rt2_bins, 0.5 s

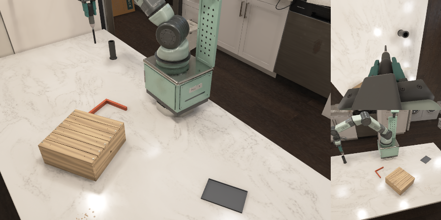R 124 -579 326, 0 1 -100, -100 -6 0, 34. Camera 762 914 913, -48 -62 -62, -79 61 0

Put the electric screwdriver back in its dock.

0 50 101 118 128 128 112 255
